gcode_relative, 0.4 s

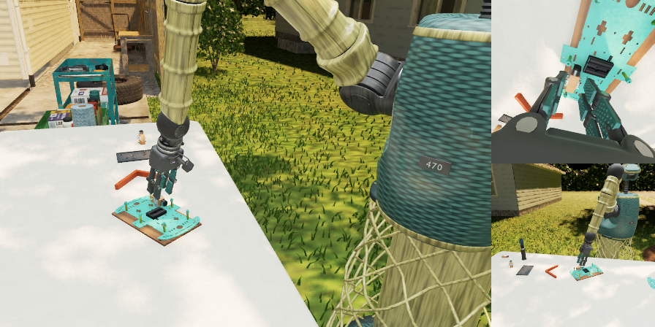R 417 -670 81, 2 -33 -94, 100 6 0, 33. Base. Camera 983 182 599, -68 -61 -40, -68 73 3

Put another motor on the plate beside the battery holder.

G91 G1 X26.9 Y64.7 Z28.7 A6.9 B5.2 C4.0 S50.1
